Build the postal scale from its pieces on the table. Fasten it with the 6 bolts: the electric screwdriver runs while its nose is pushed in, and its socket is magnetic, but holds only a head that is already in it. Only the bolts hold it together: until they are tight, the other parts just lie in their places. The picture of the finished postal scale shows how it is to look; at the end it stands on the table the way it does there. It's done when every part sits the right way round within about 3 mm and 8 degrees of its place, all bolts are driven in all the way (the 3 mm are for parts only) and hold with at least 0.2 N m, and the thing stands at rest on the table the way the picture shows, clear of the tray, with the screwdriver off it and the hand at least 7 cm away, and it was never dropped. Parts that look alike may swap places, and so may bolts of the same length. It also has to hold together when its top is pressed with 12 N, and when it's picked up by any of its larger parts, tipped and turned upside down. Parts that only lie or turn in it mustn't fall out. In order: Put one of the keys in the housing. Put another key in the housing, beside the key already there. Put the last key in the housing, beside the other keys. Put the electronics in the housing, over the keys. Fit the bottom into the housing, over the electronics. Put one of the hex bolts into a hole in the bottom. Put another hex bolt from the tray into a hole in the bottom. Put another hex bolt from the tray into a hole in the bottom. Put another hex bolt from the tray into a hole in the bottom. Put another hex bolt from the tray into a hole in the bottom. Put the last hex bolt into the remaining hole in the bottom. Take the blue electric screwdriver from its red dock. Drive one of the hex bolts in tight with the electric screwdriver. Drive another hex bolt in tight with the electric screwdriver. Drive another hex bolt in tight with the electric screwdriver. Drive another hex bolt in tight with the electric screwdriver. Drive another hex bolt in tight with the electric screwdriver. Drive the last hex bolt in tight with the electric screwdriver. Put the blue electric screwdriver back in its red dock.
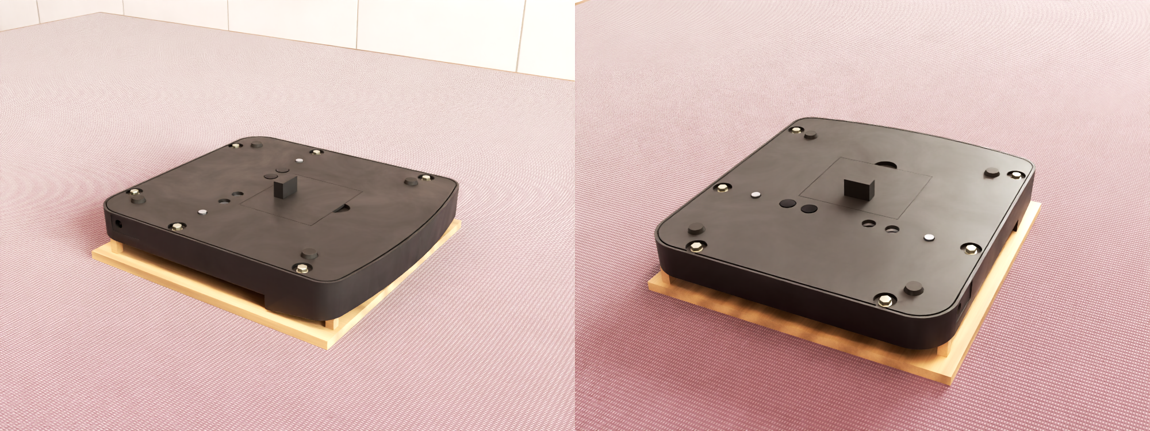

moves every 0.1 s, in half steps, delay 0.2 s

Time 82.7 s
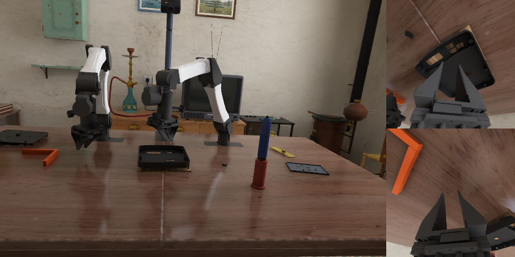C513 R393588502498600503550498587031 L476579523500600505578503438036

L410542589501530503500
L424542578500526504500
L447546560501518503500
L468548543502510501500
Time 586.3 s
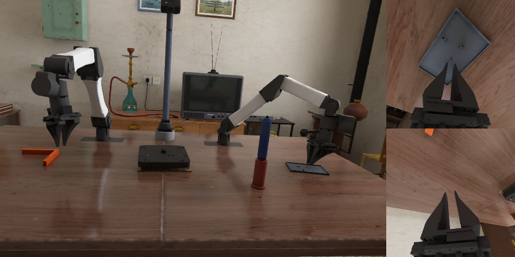C513 R394574463519597483564501577018 L623592510485599493461501592014

hold
L496518500502498505503
hold
L496518500502498505497
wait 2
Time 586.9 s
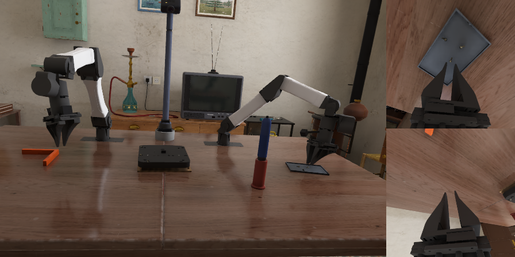C513 R394574463519597483564501577018 L623592510485599493461501592017

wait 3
L497518501500498504503
hold
hold
L496518500502498505497
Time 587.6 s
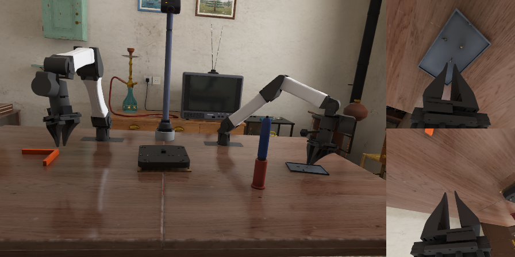C513 R394574463519597483564501577018 L623592510485599493461501592017

L496518500
hold
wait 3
L496518500502498505503
hold
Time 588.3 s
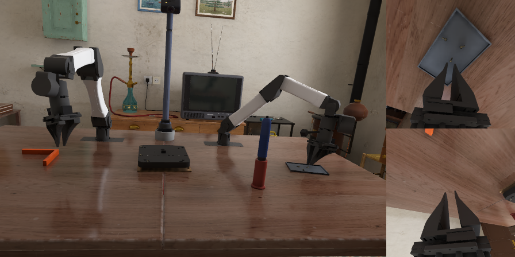C513 R394574463519597483564501577018 L623592510485599493461501592014

L496518500502498505497
hold
hold
hold
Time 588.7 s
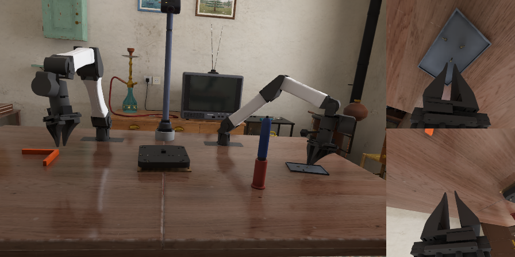C513 R394574463519597483564501577018 L623592510485599493461501592014

hold
hold
L497518501502498505503
hold
L496518500502498505497
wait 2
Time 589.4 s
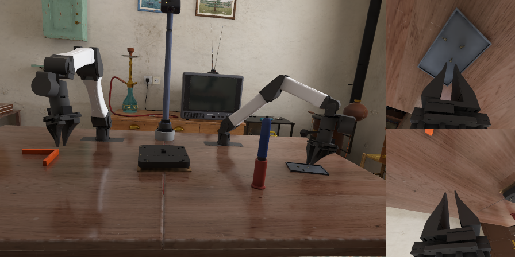C513 R394574463519597483564501577018 L623592510485599493461501592017

hold
L497516501
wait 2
L496516500500498504503
L496516500505502504500
L495514502508506501497
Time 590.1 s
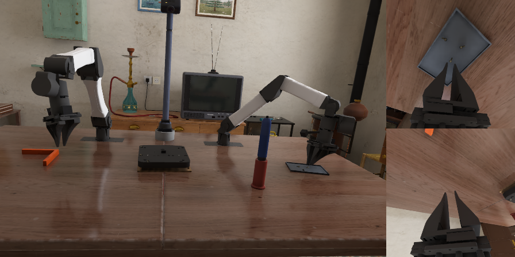C513 R394574463519597483564501577018 L623593510485599493461501592017

L493518501513508501500
L496520498
L495522496513506501500
L495522496513504501500
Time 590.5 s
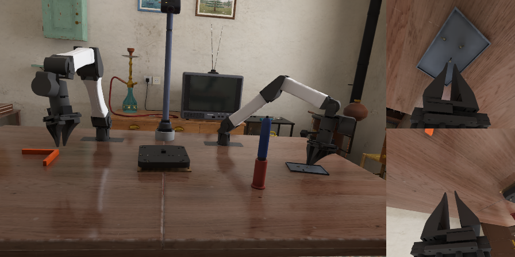C513 R394574463519597483564501577018 L623593510484599496463498593014

L496522498
L498520499510502502503
L500520500
L501518498508500501497
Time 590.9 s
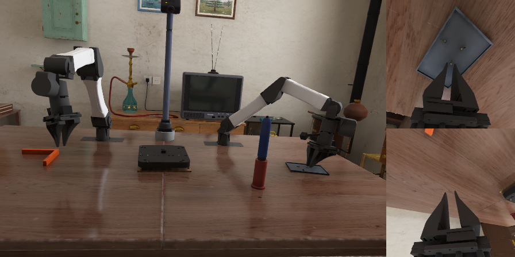C513 R394574463519597483564501577018 L622595509484599499464495593017

hold
L497516497
hold
hold
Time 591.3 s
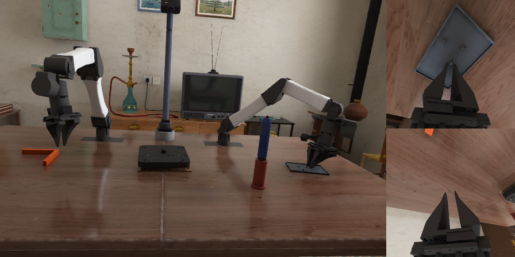C513 R394574463519597483564501577018 L623595509485599501464494593014

hold
L496514498504502502503
hold
L496514498504502502497
hold
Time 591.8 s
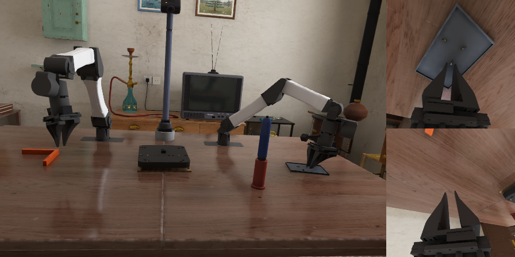C513 R394574463519597483564501577018 L623595509485599501464494593017

hold
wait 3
L496514498504500502503
hold
L496514498504500502497
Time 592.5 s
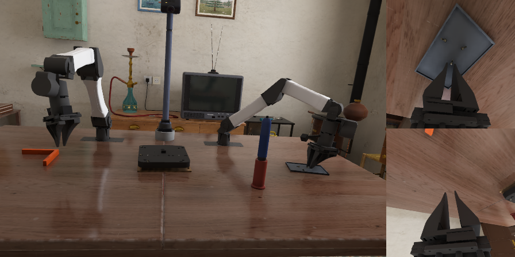C513 R394574463519597483564501577018 L623595509485599501464494593014

hold
hold
hold
hold
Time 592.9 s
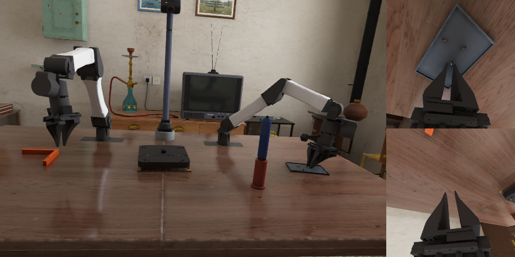C513 R394574463519597483564501577018 L623595509485599501464494593014

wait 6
L496510498
L499502497500500500500
L501496498498500499497
hold
L501496498498500499497
L501496498
L501496498498500499497
hold
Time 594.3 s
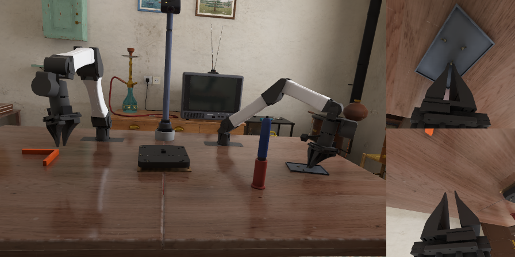C513 R394574463519597483564501577018 L623595510485599501464494593008

hold
hold
hold
L501496498498500499508
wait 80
L500494496
L502478495495502496500
L503458493492506492500
L504448486489510486500
L502440477485518480500
L490432458482530472500
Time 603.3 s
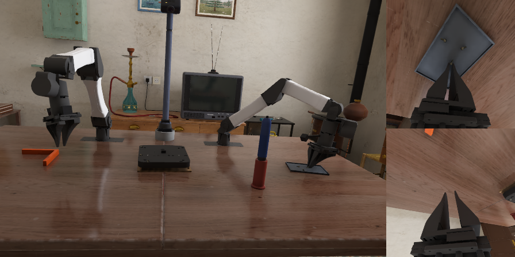C513 R394574463519597483564501577018 L623595509485599500465494593006

L469434441477544468500
L437446424477558468500
L412460417477566468500
L395468416477572468500
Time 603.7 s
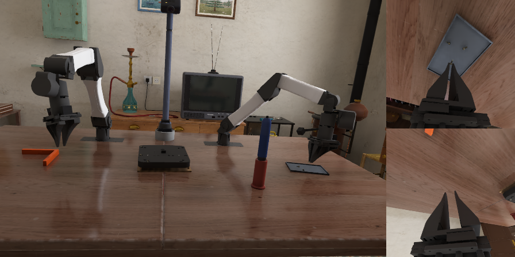C513 R394574463519597483564501577018 L619587504496600494479505598006

L389474420477574468500
L387478430474576465500
L384480440472576464500
L381484454472576466500
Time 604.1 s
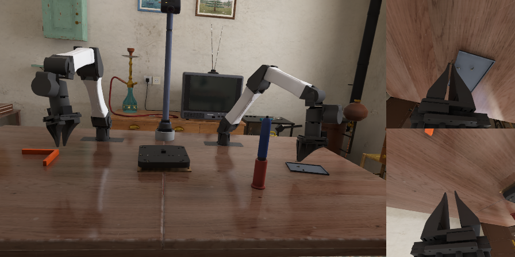C513 R394574463519597483564501577018 L600585493502599485515514598006

L378486464470576465500
L378490470469576467500
L375494475469576467500
L377494472468576468500
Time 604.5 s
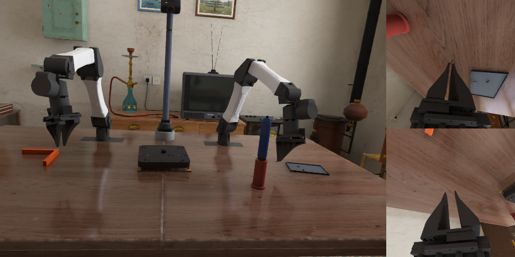C513 R394574463519597483564501577018 L576585489506596472555520581006

L377492465466576468500
L381490454464576469500
L379486442461576470500
L375480436460574471500
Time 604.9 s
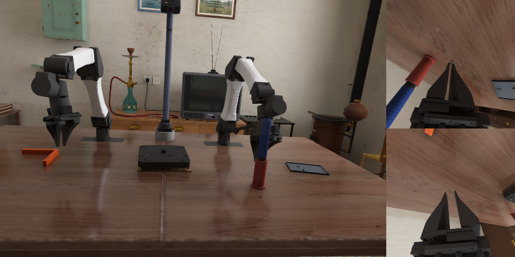C513 R394574463519597483564501577018 L558586488504592460580521557006

L372476434459572473500
L366470441459570475500
L362466450458568477500
L359464462459566480500
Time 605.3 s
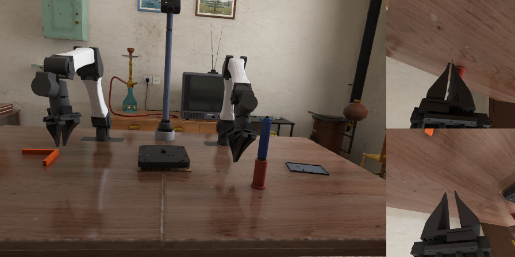C513 R394574463519597483564501577018 L538585481496585447596517521006

L358462470458564481500
L357464478459560484500
L358466485460556487500
L370484497465550489500
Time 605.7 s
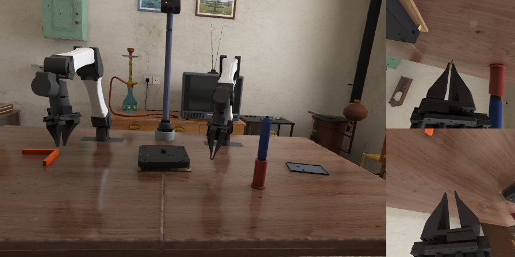C513 R394574463519597483564501577018 L512582478481575436598510482006

L389508508474542491500
L420526513484532491500
L446538513491522491500
L470542509
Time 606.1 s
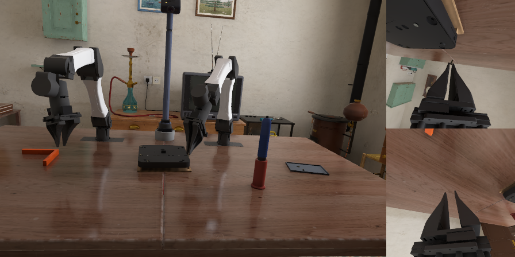C513 R394574463519597483564501577018 L496581479470568433593504462006

L488542508499506493500
hold
L499524502500502496500
L500516500
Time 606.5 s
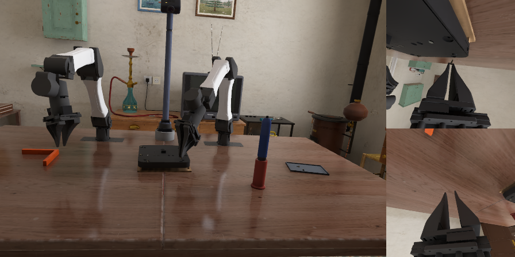C513 R394574463519597483564501577018 L493585481468568434591502458006

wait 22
L499514502
L497510497502498501500
L497506492
L495510491
L495512491504498502500
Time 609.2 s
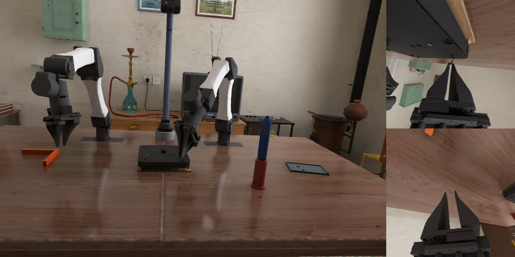C513 R394574463519597483564501577018 L493585481468568434590502457006

L493510490
L492508488
hold
L492504488502498501500
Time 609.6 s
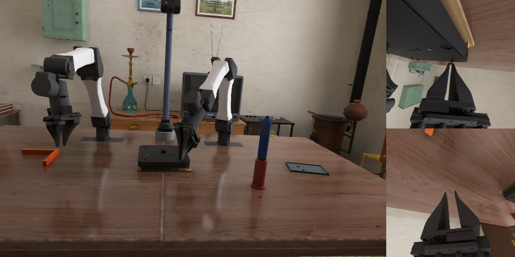C513 R394574463519597483564501577018 L493587480468569435591502458006

L493506490
L496510494
L500520504504498500500
L504528511507498499500
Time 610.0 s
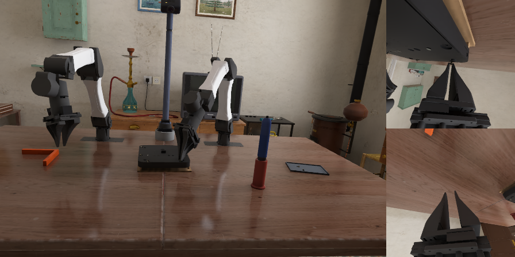C513 R394574463519597483564501577018 L493587480468569435591502458006

hold
hold
L504528511
hold
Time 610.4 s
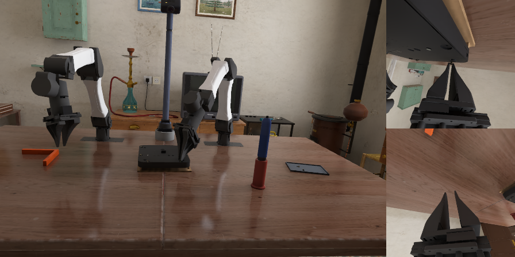C513 R394574463519597483564501577018 L493587480468569435591502458006

hold
hold
hold
hold
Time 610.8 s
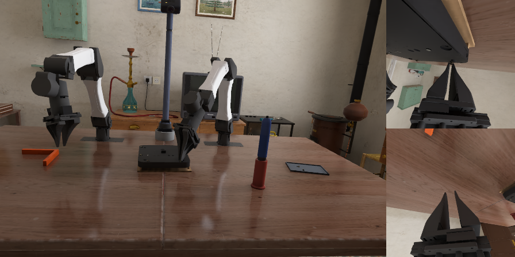C513 R394574463519597483564501577018 L493587480469569435591502458006

hold
hold
hold
hold
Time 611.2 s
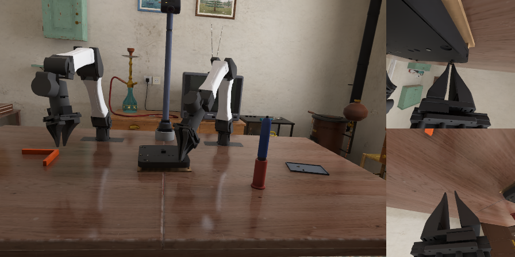C513 R394574463519597483564501577018 L493587480469569435591502458006

hold
hold
hold
hold
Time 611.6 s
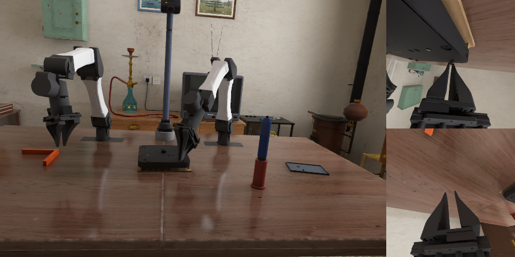C513 R394574463519597483564501577018 L493587480469569435591502458006

hold
hold
hold
hold
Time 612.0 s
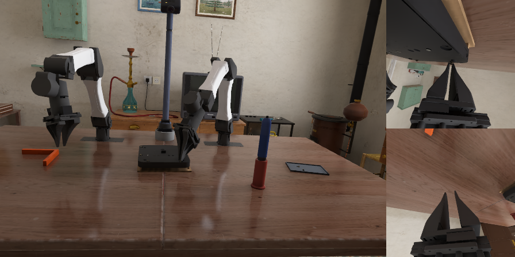C513 R394574463519597483564501577018 L493587480469569435591502458006

hold
hold
L502516505504500500500
L500502500500500500515
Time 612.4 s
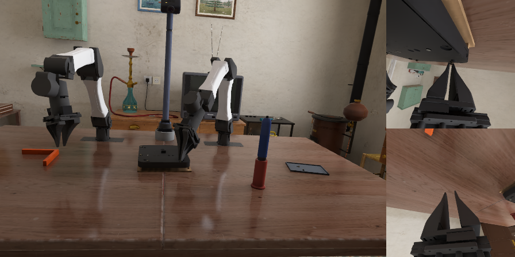C513 R394574463519597483564501577018 L493587480469569435591502458006

L499494497497500501508
hold
hold
hold
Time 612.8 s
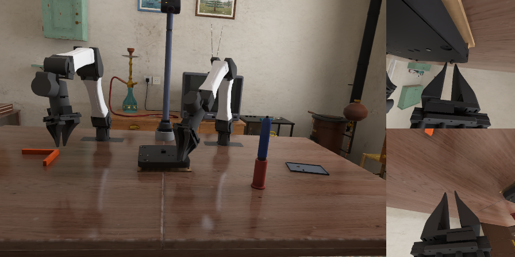C513 R394574463519597483564501577018 L493587480468569435591502458014

hold
hold
hold
hold
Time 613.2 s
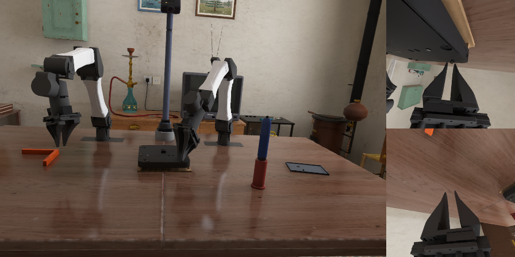C513 R394574463519597483564501577018 L493587480468569435591502458014

hold
hold
hold
hold
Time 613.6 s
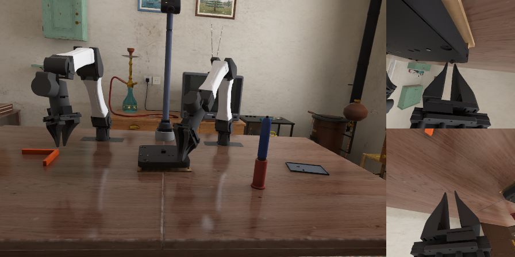C513 R394574463519597483564501577018 L493587480468569435591502458014

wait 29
L500492500
L500482504500500500500
L504472511503500499500
L515462515506498501500
L530450516506494501500
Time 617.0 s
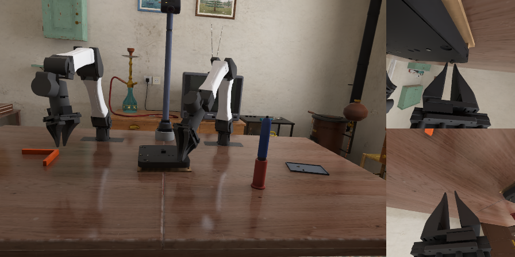C513 R394574463519597483564501577018 L493587480469570436591502458014

L546442509506488501500
L570450500510480502500
L598478495518472499500
L622504495526466496500
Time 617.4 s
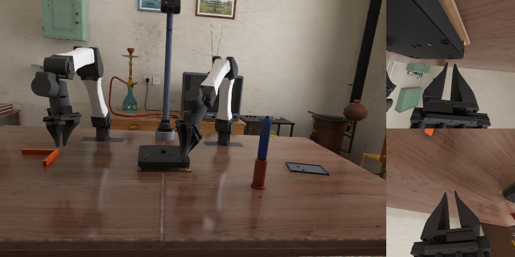C513 R394574463519597483564501577018 L498582482472572437592502462014

L640518501530460496500
L645520507532458497503
L645520514531458499500
L639520522532458501500
